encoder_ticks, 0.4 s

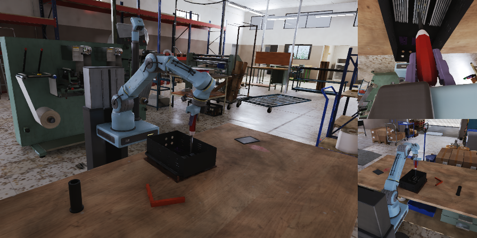R joints -4 44 0 65 -33 100 -41, 647 30 244, -20 -5 -98, 25 -97 0, 27. Torso joints 481. Base. Camera 1338 -778 559, -67 69 -28, 70 71 4
2005,2545,2045,2789,1677,3184,1577,27,481,0,0,2048

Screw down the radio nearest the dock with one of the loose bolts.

2005,2546,2046,2815,1692,3148,1596,0,482,0,0,2048
